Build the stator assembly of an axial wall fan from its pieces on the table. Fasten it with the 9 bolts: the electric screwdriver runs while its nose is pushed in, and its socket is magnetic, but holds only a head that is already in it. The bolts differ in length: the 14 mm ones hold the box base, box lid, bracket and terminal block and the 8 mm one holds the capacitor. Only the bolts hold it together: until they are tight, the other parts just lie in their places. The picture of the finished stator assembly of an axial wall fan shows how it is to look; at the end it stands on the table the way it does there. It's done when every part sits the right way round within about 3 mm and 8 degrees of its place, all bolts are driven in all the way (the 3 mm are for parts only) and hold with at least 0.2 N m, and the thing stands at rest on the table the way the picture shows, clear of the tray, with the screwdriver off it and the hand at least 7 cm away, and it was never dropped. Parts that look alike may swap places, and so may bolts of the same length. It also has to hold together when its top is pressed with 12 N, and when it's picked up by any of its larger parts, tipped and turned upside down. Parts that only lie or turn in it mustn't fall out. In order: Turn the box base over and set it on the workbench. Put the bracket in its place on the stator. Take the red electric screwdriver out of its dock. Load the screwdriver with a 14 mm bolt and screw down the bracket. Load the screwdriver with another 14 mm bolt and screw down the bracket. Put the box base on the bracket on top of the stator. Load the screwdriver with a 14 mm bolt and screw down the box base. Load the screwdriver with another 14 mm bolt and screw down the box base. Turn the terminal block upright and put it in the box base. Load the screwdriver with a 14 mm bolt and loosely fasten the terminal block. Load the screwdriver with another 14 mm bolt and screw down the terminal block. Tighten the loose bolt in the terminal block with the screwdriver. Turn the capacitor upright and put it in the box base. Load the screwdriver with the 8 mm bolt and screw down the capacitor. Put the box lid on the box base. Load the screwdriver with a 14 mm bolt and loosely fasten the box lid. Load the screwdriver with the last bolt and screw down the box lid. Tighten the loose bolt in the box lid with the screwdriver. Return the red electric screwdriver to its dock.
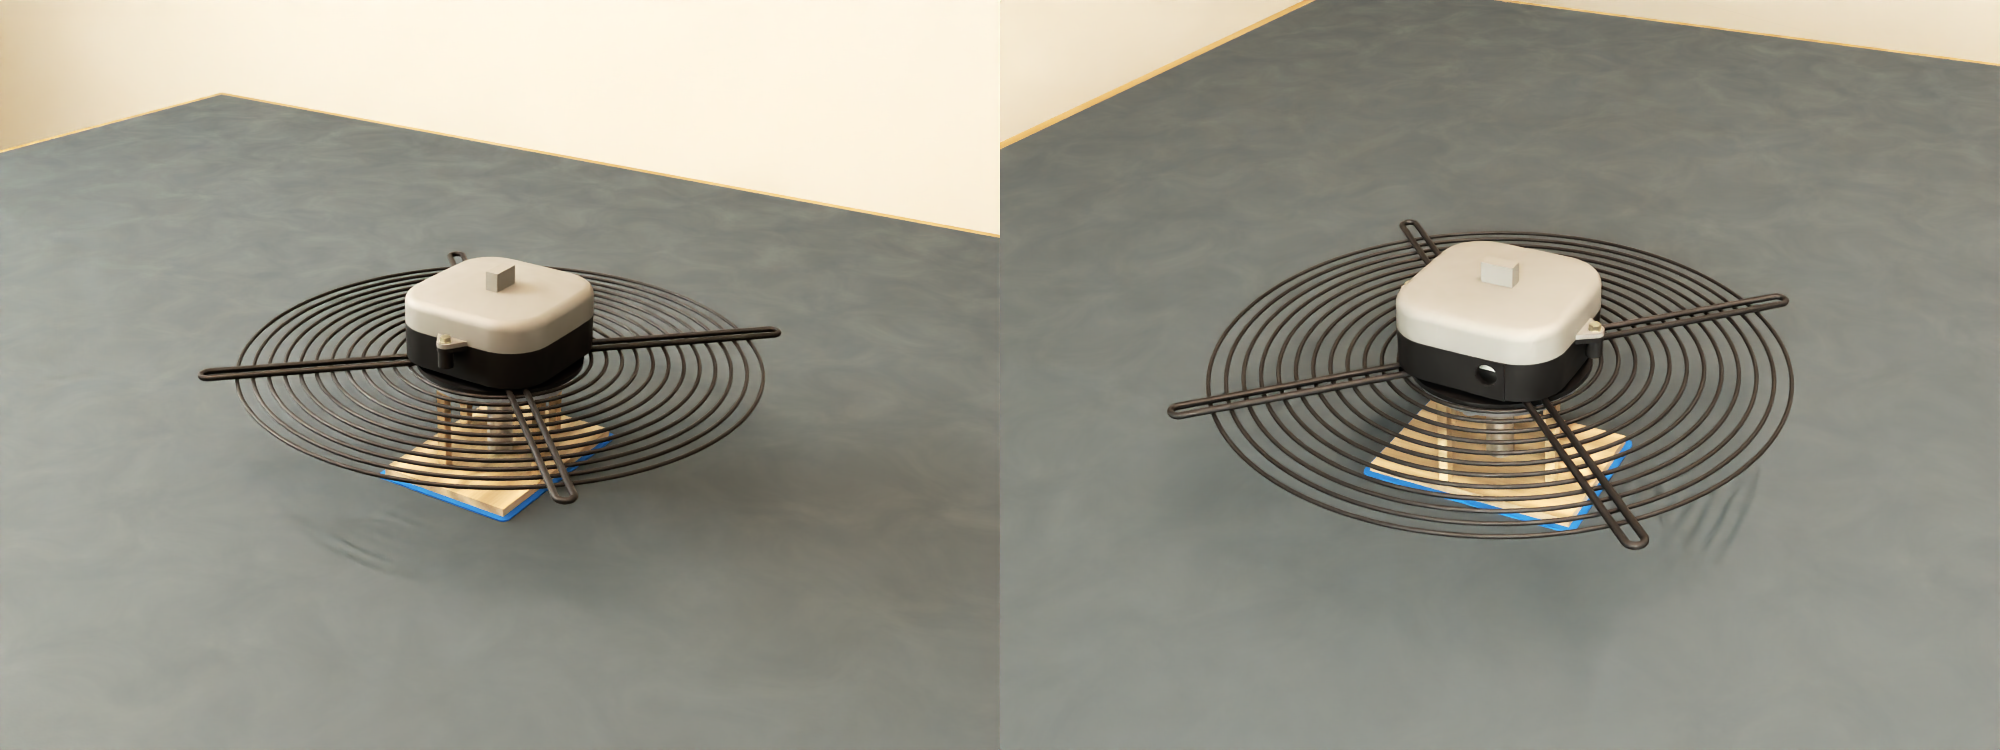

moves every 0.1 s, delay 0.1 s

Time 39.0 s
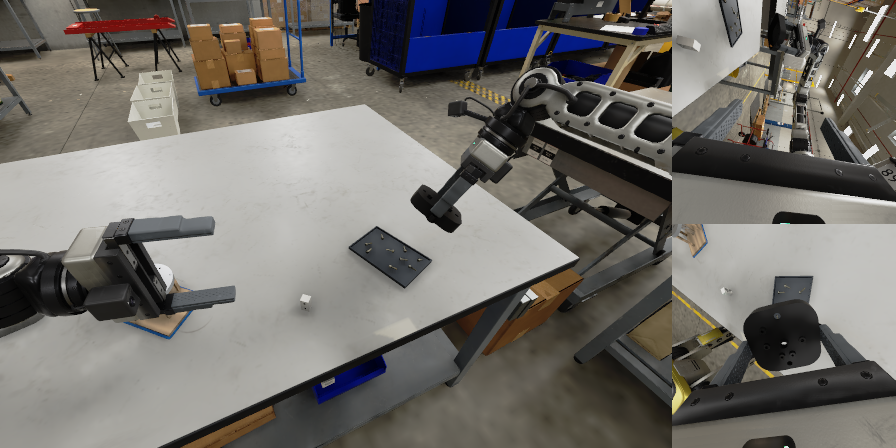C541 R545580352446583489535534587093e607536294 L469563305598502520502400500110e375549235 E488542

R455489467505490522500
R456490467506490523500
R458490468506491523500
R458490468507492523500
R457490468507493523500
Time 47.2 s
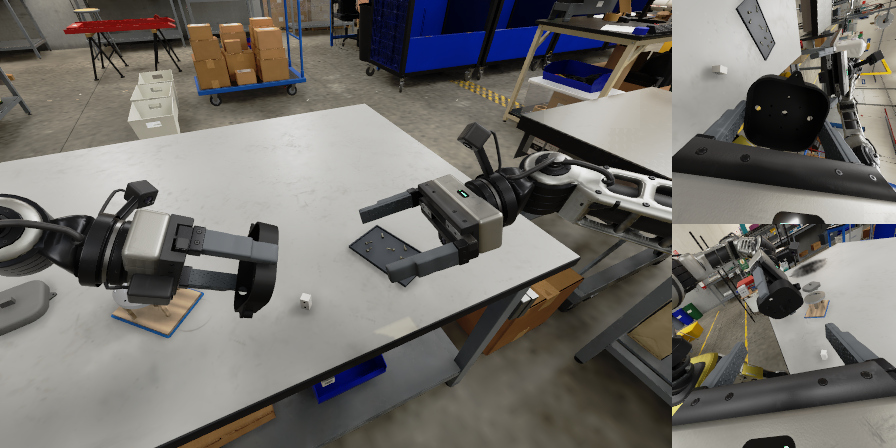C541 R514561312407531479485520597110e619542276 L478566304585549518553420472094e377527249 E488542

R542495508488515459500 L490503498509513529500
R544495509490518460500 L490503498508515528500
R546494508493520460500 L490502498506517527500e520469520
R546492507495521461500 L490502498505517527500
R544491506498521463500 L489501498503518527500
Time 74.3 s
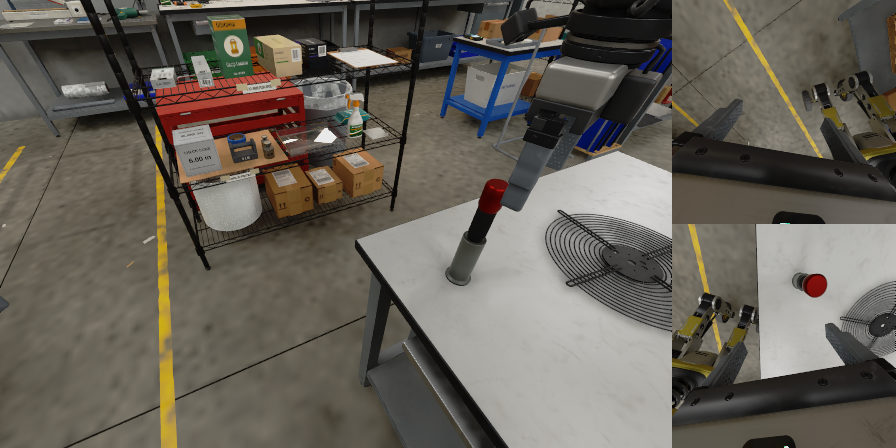C541 R558546320500600499574500567110e614523285 L411555288500600499595500469110e375508225 E488542

B530500500
B523500500
B517500500
B510500500
hold
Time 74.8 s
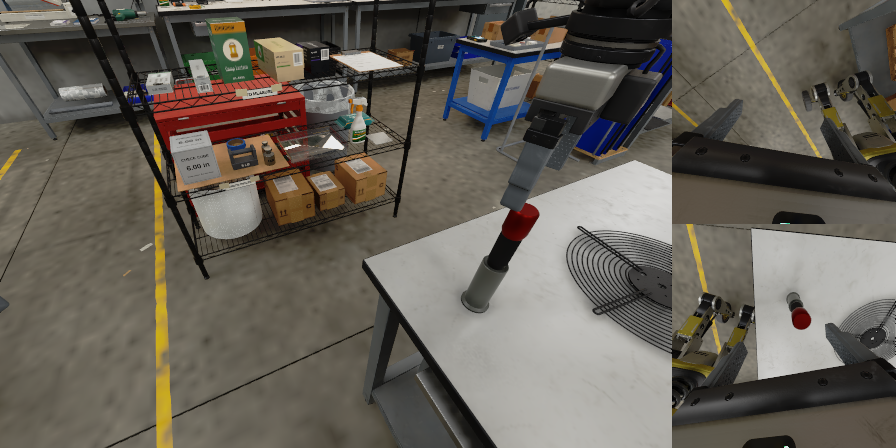C541 R558546320500600499574500567110e613523286 L411555288500600499595500469110e374508227 E488542

hold
hold
hold
hold
hold
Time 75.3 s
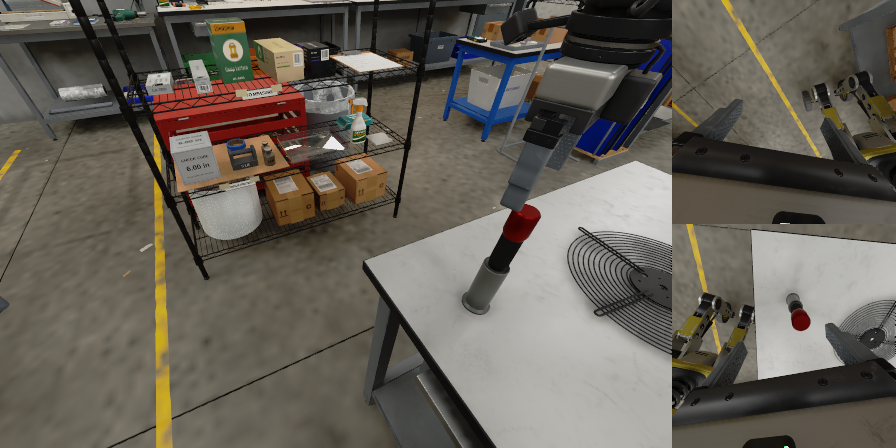C541 R558546320500600499574500567110e613523287 L411555288500600500595500469110e374509227 E488542

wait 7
E493499
E471498
E441496
E416494
E409493
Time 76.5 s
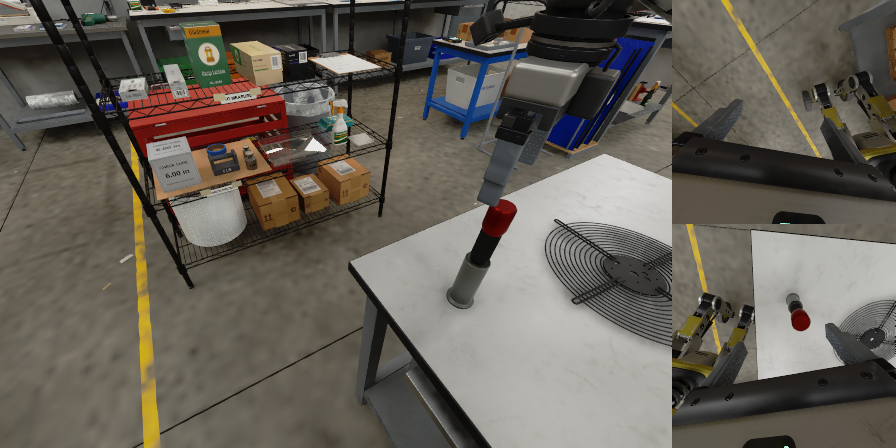C541 R548546325500600499567500574110e607523298 L405555279500600500598500479110e375509215 E482542

E425494
hold
hold
hold
hold
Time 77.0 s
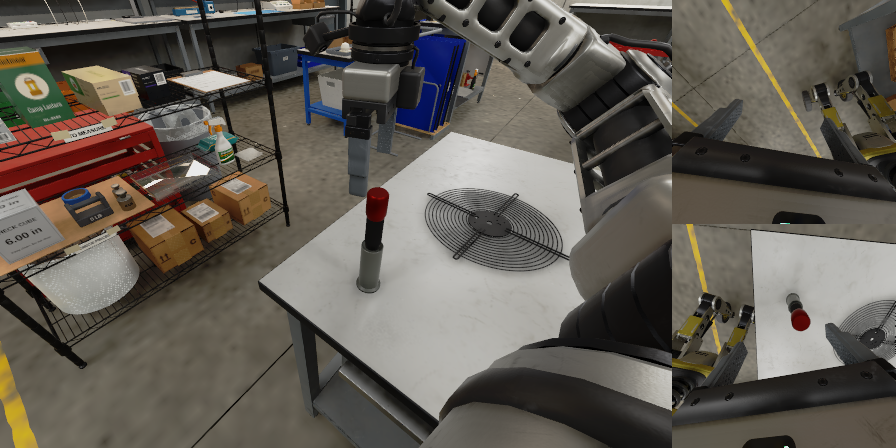C539 R512547335501600500537500593110e576524330 L394556243500600500599500514110e387509172 E462540

hold
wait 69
R501500500
R505502503500503500500
R511505506500508500492
R519510512500515500500
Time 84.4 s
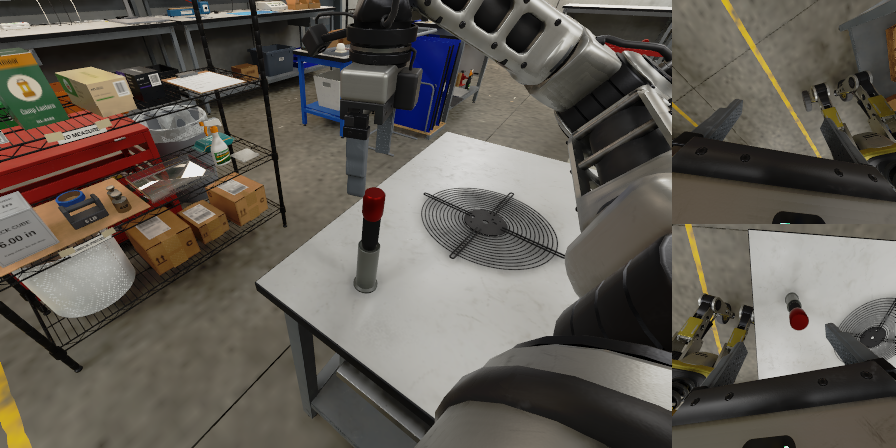C539 R513547336501600500539500592110e576524330 L393556242500600500599500515110e388509171 E461540

R527514518500521500493
R534516523500525500500
R537516525500527500493
R539516525500528500500
R539517524500527499493
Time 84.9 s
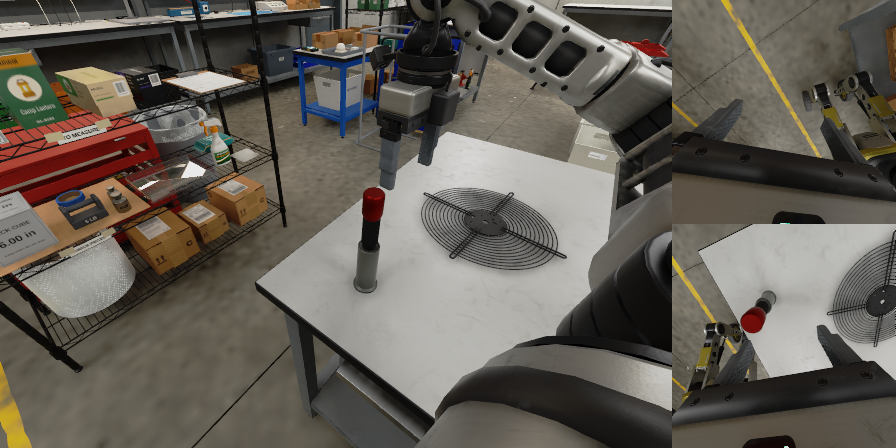C539 R529555347500600499574500567088e589527322 L393556242500600500599500515110e388509171 E461540

R539518523500527499500
R538519522501527500493
R538519524501527500500
R538519526500527499494
R537519526500527499500
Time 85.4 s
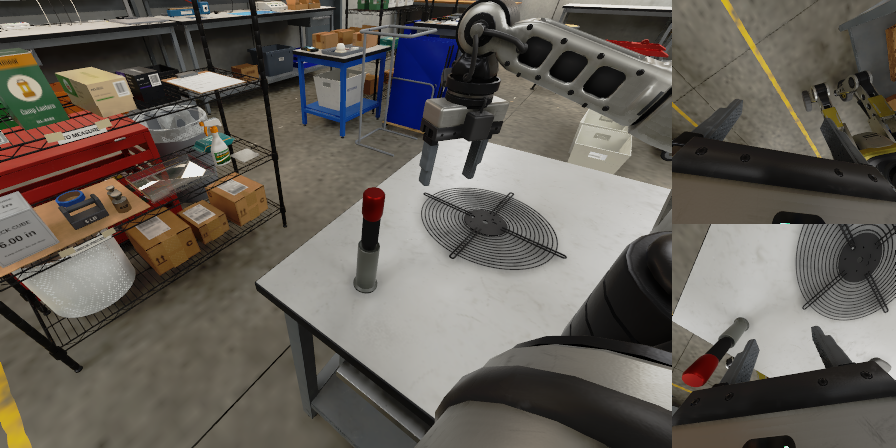C539 R550565360500600499598500522068e600528312 L393556242500600500599500515110e388509171 E461540

R537519526501527500493
R537518525501527500500
R538517524500528500493
R537515524500527500500
R538515524501527499493
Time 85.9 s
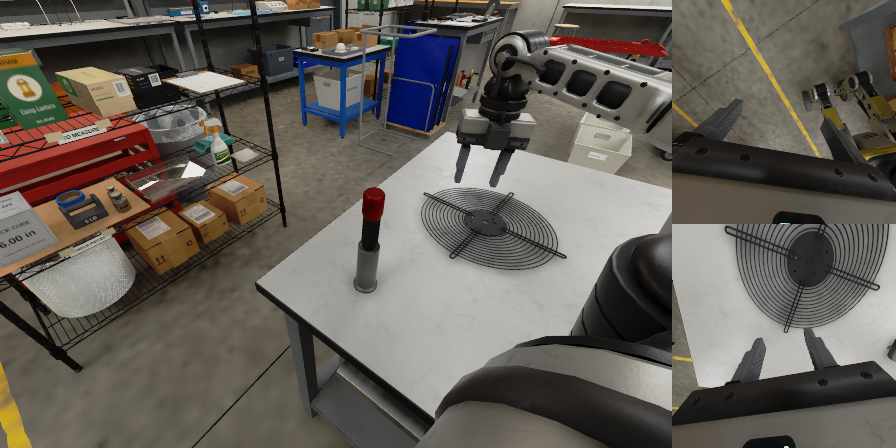C539 R571575373500600498595500470054e602528309 L393556242500600500599500515110e388509171 E461540

R538516524501527499500
R536519522500526499500
R528527518500520500500
R518534512501513500500
R508532506501506500500
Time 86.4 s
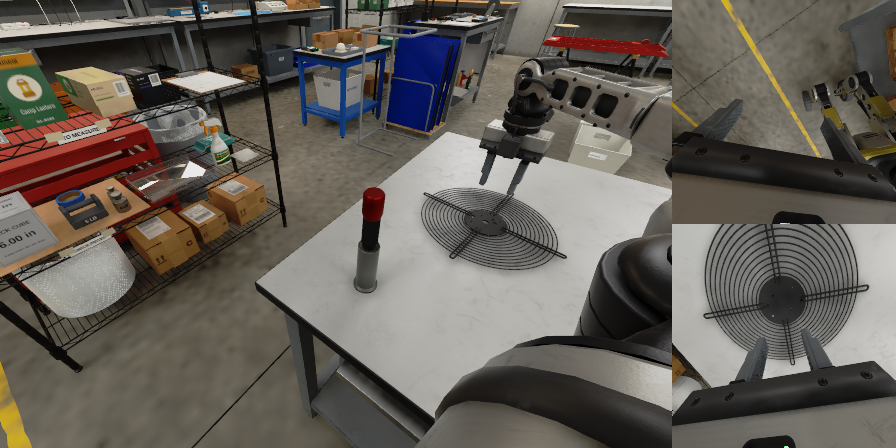C539 R589587384500600498573499432047e599529313 L393556242500600500599500515110e388509171 E461540

R501524501500502500503
R499513499
R499504500501500500495
hold
hold
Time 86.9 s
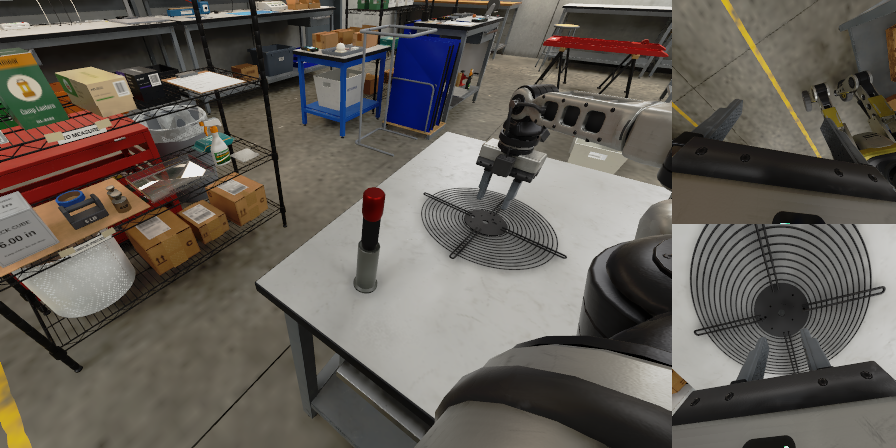C539 R590595385500600499571500429045e598531314 L393556242500600500599500515110e388509171 E461540

hold
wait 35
R501505501
R503513502
R506523505
R509533508
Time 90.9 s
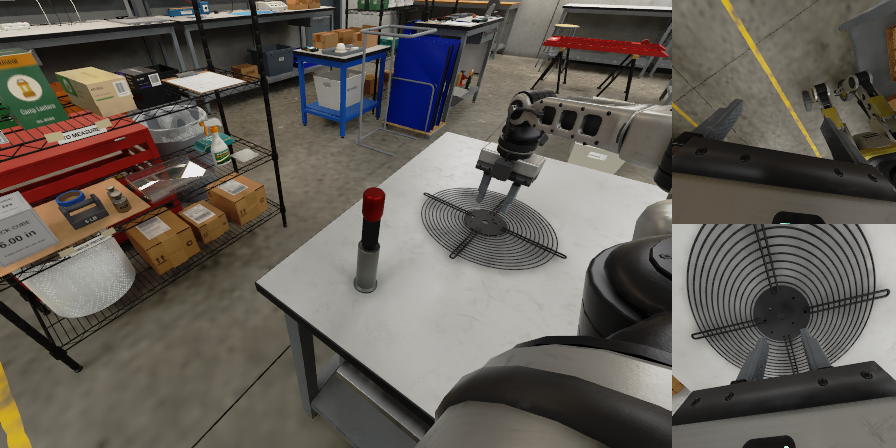C539 R591599385500600499571500429045e597531314 L393556242500600500599500515110e388509171 E461540

R508533508500500499500
R504524504
R501513501
R500505500
R500501500501500500523
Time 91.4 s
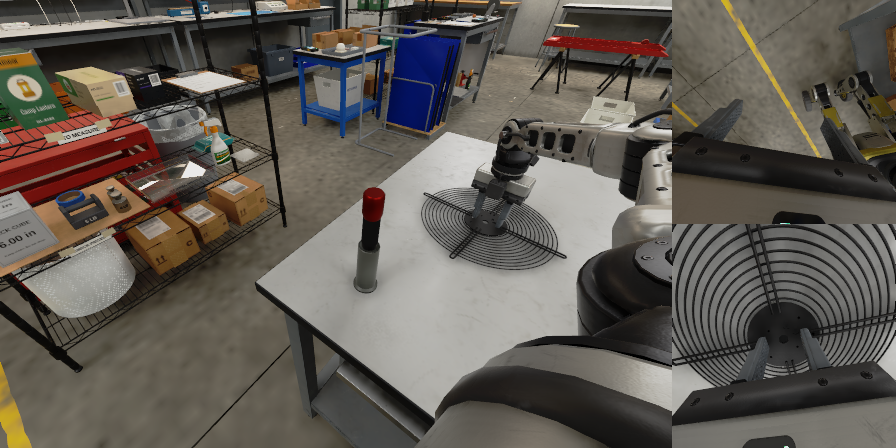C539 R593612388501600499571499429045e592535319 L393556242500600500599500515110e388509171 E461540

hold
hold
hold
hold
hold
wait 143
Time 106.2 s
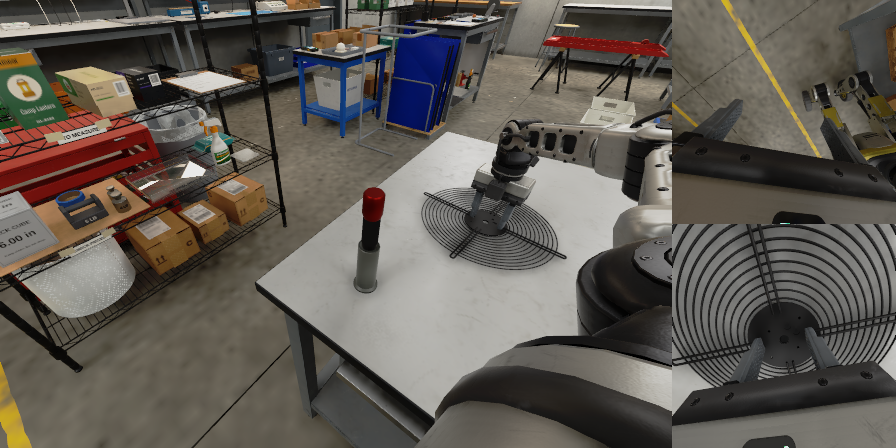C539 R593612388500600500571500429057e593535318 L393556242500600500599500515110e388509171 E461540

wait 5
R500493500
R500482499
R496471500500495500500
R492465500500486500500
R488465501500478500500
R486467501500472500500
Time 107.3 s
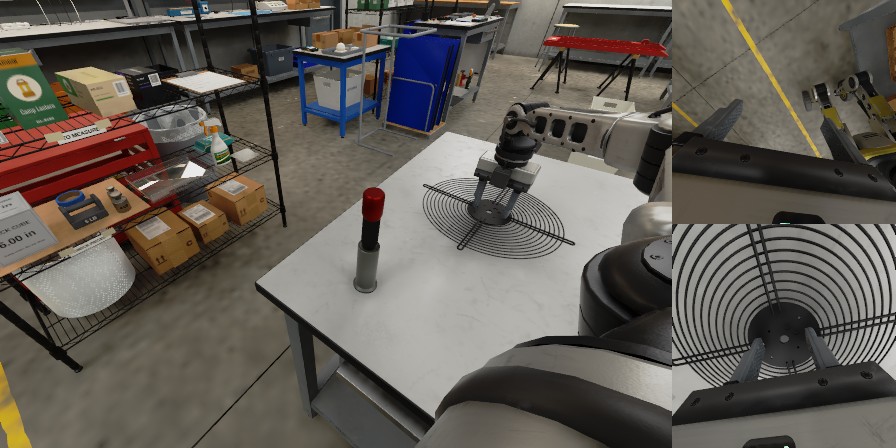C539 R592602388501600500577499436057e595533317 L393556242500600500599500515110e388509171 E461540

R484469501500469500500
R483470502500468500500
R483471502500468501500
R484471501499469501500
R484471501500469500500
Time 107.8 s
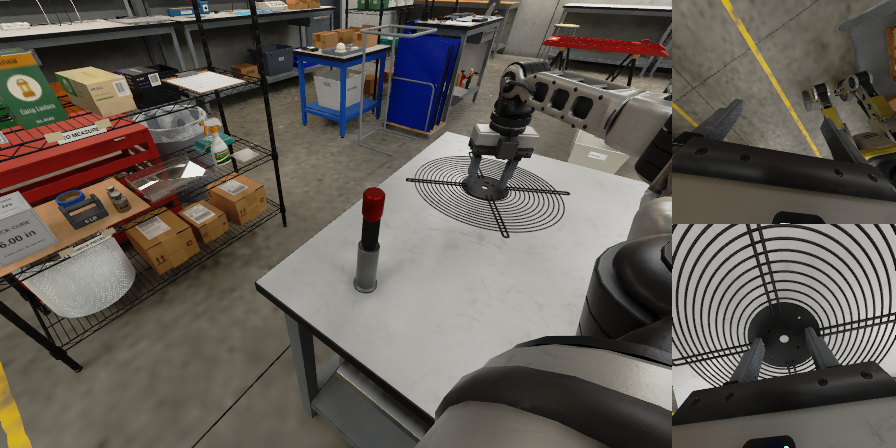C539 R584586389501600500599499489057e595531317 L393556242500600500599500515110e388509171 E461540

R482471502500468500500
R482471501500468500500
R482470501500469500500
R483470501500469500500
R484469502500469501500
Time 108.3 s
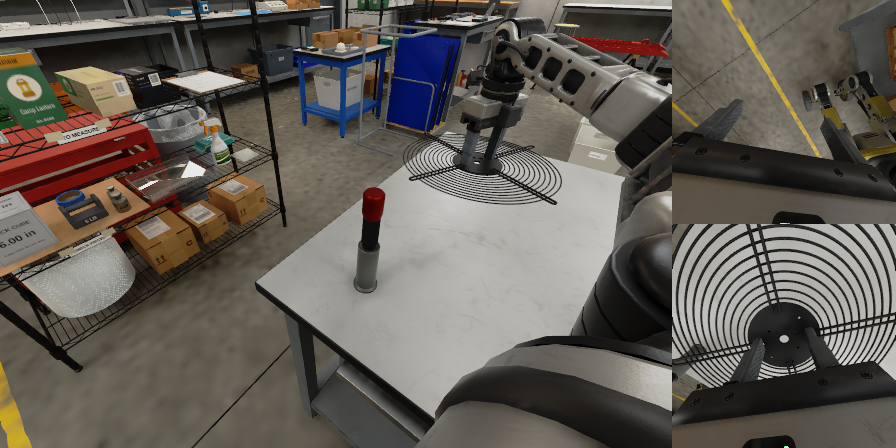C539 R575570389501600499588500547057e591530320 L393556242500600500599500515110e387509171 E461540

R485469501500469501500
R484470498500468500500e490491507
R482474495500468500500
R481478494500469500500
R480482492500469500500e496493502
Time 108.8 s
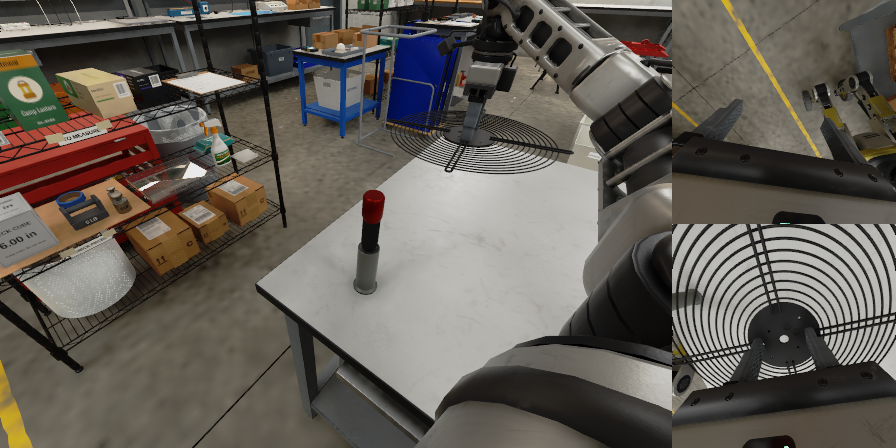C539 R566556389500600499545501589057e585528325 L393557242500600500599500515110e387510171 E461540

R480483489501468500500e500489499 Le500503500
R481486485500468500500e503489496
R481489483500469500500
R479492481500469501500e505495496
R479496479500469501500
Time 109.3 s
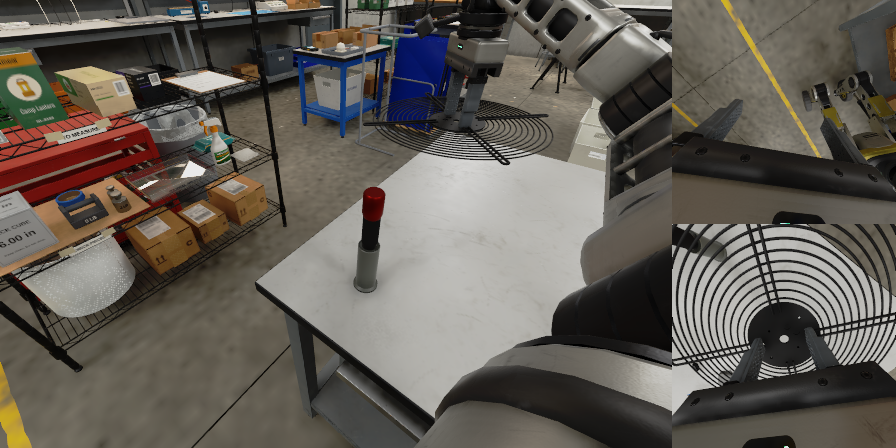C539 R555547382501600500486500599057e585523324 L394556242500600500599500515110e388509171 E461540

R479498478500469500500
R479499477500469500500
R479499476500468500500
R479498475500468500500
R478497475499469500500
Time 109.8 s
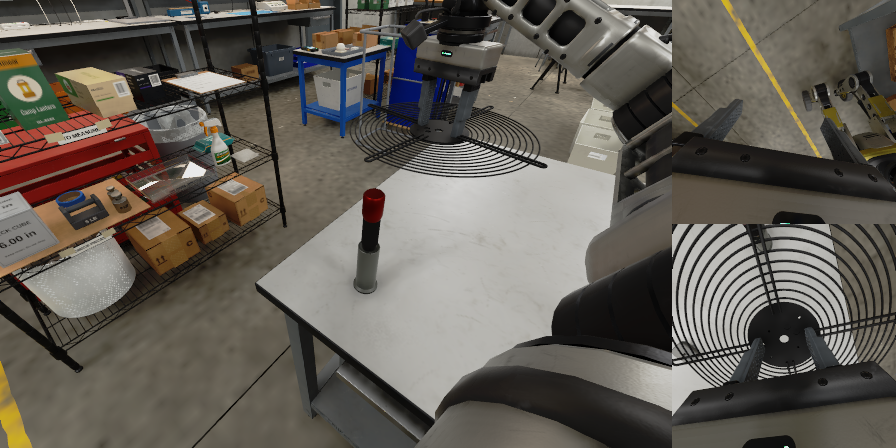C539 R544547370500600500432500574057e588524322 L393556242500600500599500515110e387510171 E461540

R478498476499469500500e499496500
R478498476500469500500
R478497476500469500500
R478497476500469500500
R479497477499468500500
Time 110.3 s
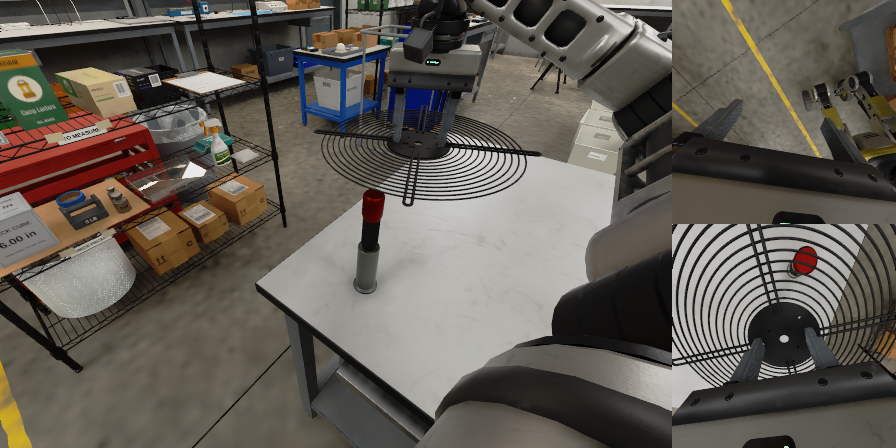C539 R532547357501600500403501522057e587523323 L393556242500600500599500515110e387510171 E461540

R480497477499468500500
R479497477500469500500
R479497476500469501500
R479498477500469501500e491493505
R481498479500470500500
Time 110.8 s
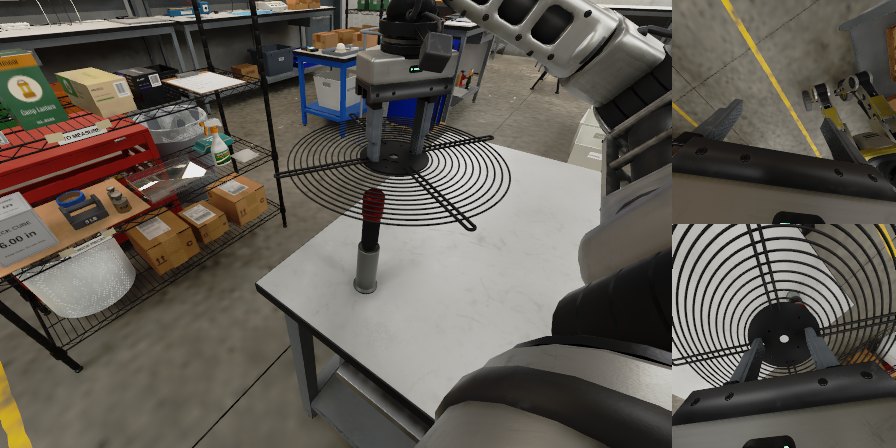C539 R521546345501600499407501463057e583522326 L393556242500600500599500515110e387510171 E461540

R481498480500472500500
R485498484499478500500
R490498490499486500500
R495498495500493500500
hold
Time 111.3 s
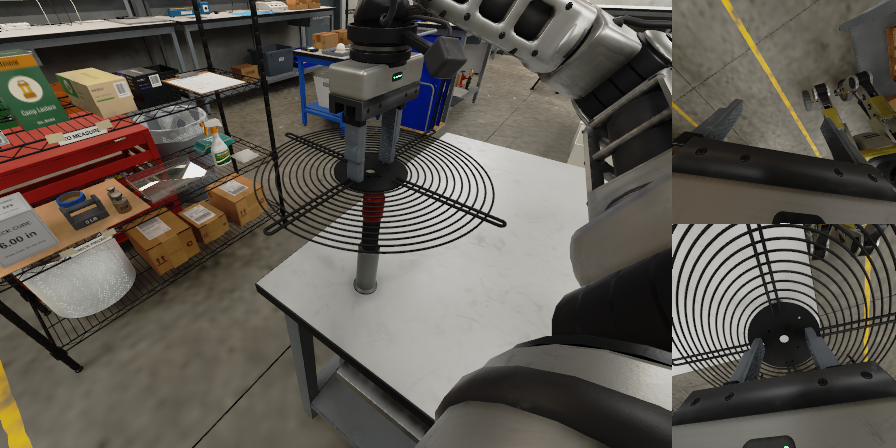C539 R512547336501600499433500425057e578519329 L393557242500600500599500515110e387510171 E461540

hold
hold
hold
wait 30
B499500500
L500500500 B493500498
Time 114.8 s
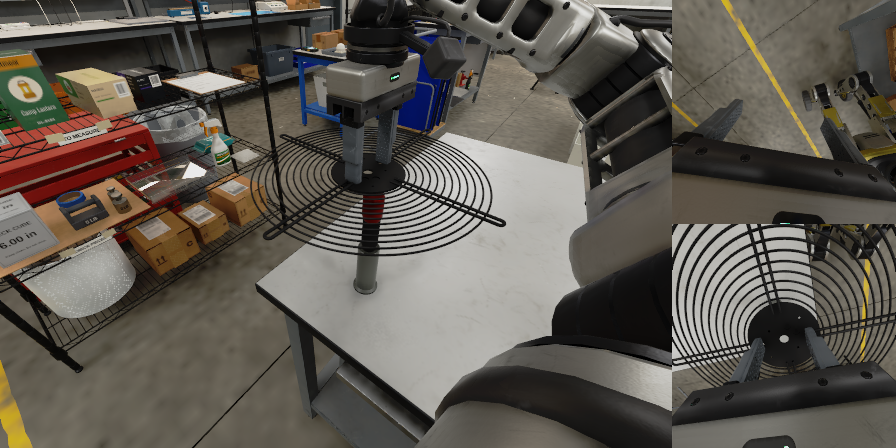C539 R511547335501600499435500424057e577519329 L393557242500600500599500515110e387510171 E461540

R502498500 L501500501 B483500496
R505498499 L502499502500501500500 B472500493
R506498498500501500500 L502499503 B462500490
R505498498500502500500 L501500504500501500500 B453501488
R505498499 L501500504 B445501487
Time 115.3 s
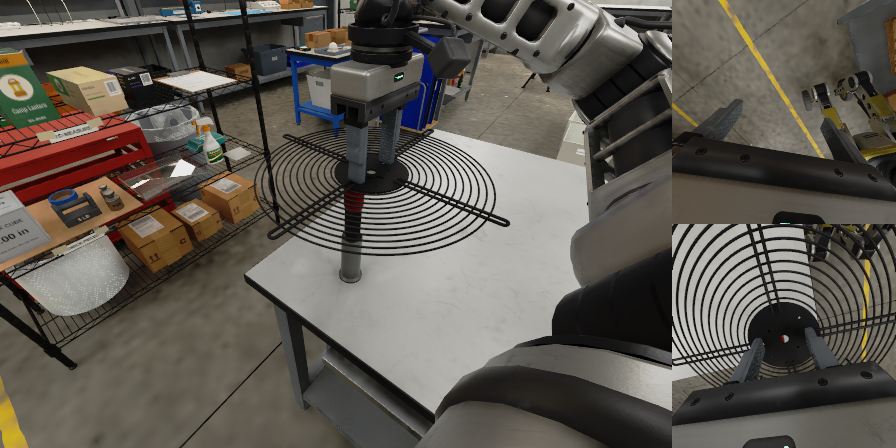C539 R513547335501600499434500424057e578520328 L394557243501600499599499514110e387509172 E462540

R504497499 L501499502501501500500 B440501485
R504498499 L502499502 B436501484
R503498500500501500500 L501500502500501500500 B434501483
R502498500 L501500501 B433501483
B434501484
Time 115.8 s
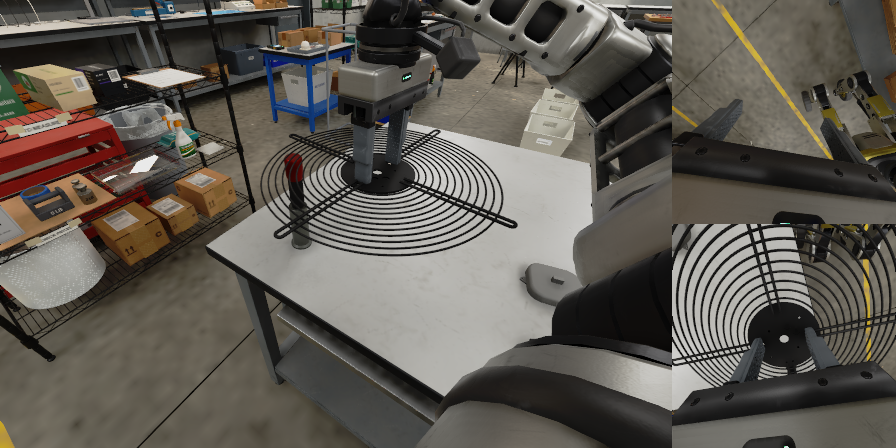C539 R515547335501600499433500426057e580520327 L394557245501600500599499512110e387508174 E461540

L500500500 B437501485
R498499499 L499500499 B442501486
B449500487
R497499500500499500500 L499501498 B457500489
R496499501 L499501498500499500500 B465500491
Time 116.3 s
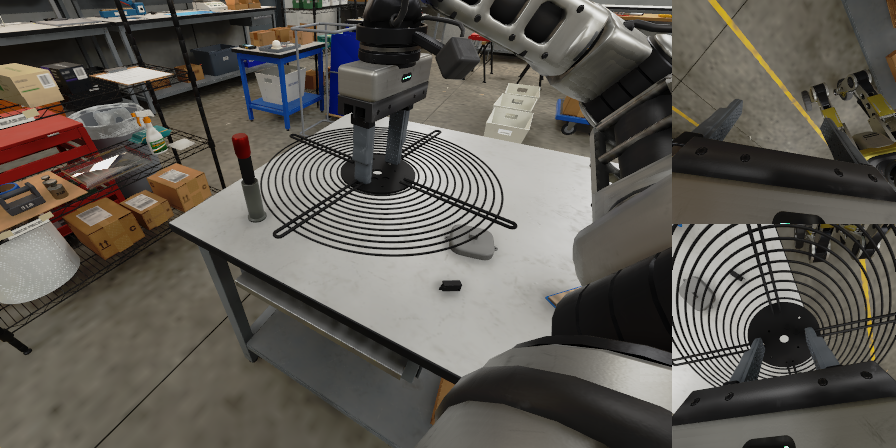C539 R515547335501600499433500426057e580520328 L394557245501600500599499512110e387508174 E461540

R495498501 L498500496 B475500493
R495498500500499500500 L497500496500499500500 B486500496
R495499501 L497501497500499500500 B496500497
L498501499 B501500491
R504499500500501500500 L501500505500501500500 B504500479
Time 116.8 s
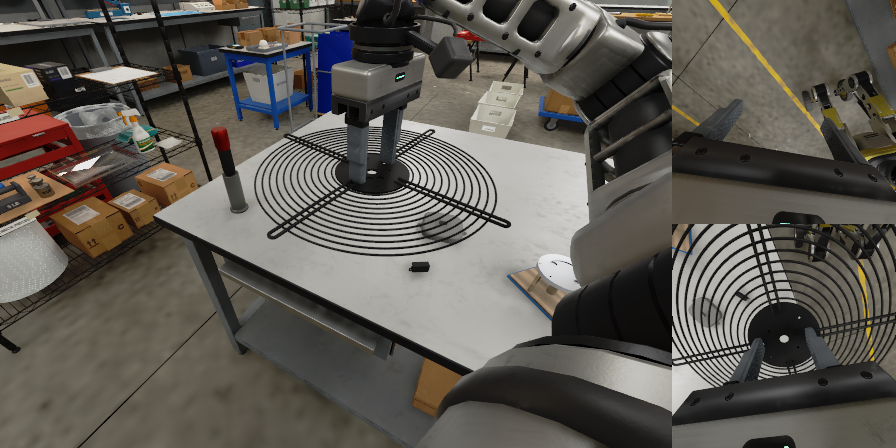C539 R513546335501600499434500425057e578520329 L393557243500600500599500514110e387509172 E461540

R514499499500503500500 L504499513500503500500 B505500466
R520499499500505500500 L505500519500505500500 B505500454
R521498498500505500500 L505500520500505500500 B506500444
R520498497500505500500 L506500518500505500500 B508500436
R517498498500504500500 L505500516500505500500 B509499430
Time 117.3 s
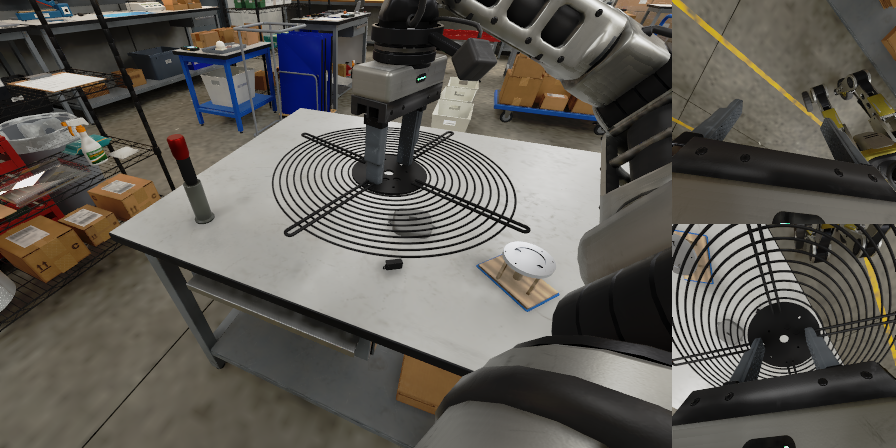C539 R520547335501600499430500429057e584522325 L395557250501600500600499508110e386506179 E461540

R513499498500503500500 L504500513500503500500 B509499426
R511498498500503500500 L504499510500502500500 B509499424
R507498498 L502500506 B509499424
L500501502501501500500 B509499427
R498499500 L499500498 B509500432
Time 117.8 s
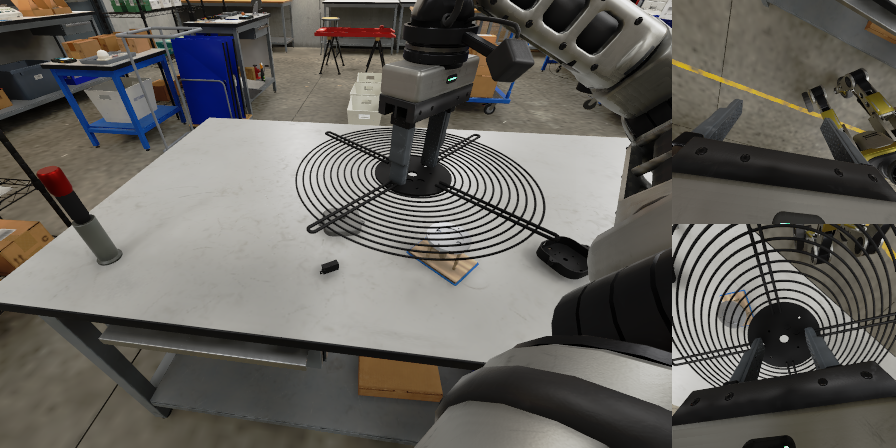C539 R526547334501600499426500433057e589523321 L397557257501600499600499502110e386503186 E461540

R493498500500499500500 L498499493500499501500 B508500439
R489498501500497500500 L496500490500497500500 B507500447
R487498502500496500500 L496500487500496500500 B505500458
R484498502500496500500 L496500484500496500500 B504500469
R481498502500496500500 L495500481500495500500 B502500482
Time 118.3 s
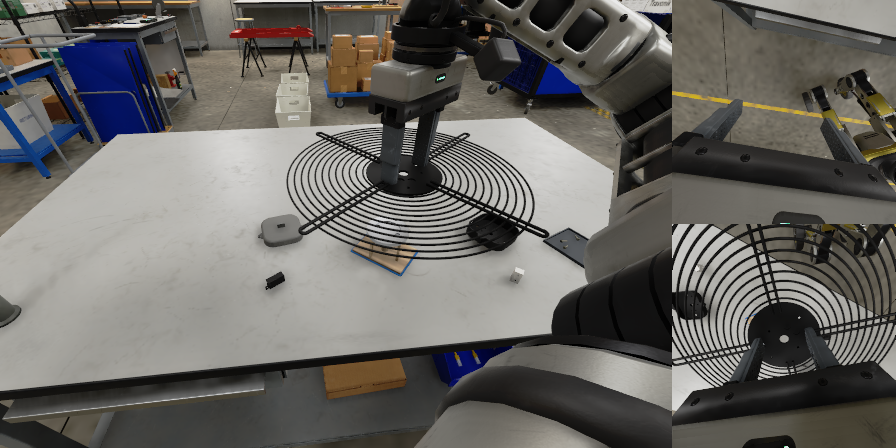C539 R522547334501600499428500430057e586522323 L396557253500600499600500505110e386505182 E461540

R480499502500495500500 L495500480500495500500
R480499501500495500500e484492508 L496500480500495500500 B500500499
R485498500501496500500 L497500485500496500500 B501500499
R493498500 L498500493e503502492 B501500497
B500500496
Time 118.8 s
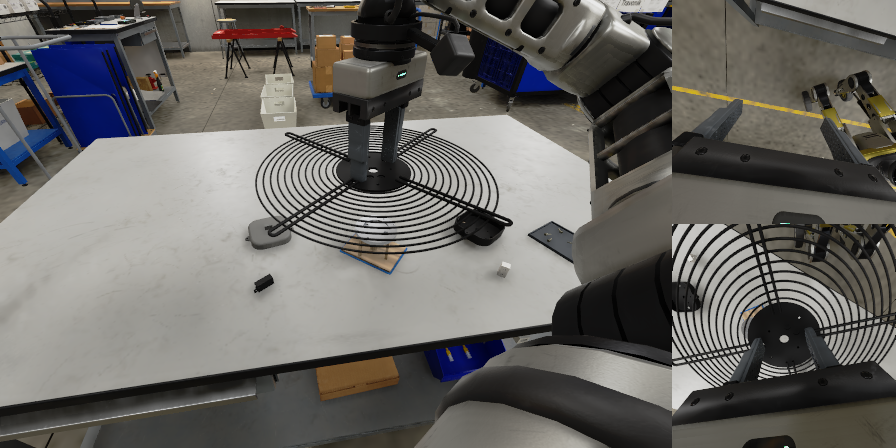C539 R513546335501600499434500425057e579519328 L394556244500600500599500514110e387510173 E461540

R501498500 B500500495
R501497500 L501500501 B501500494
R501498500 B501500493
R502499500 L500500502500501500500 B501500492
R502499499500501500500 B501500491
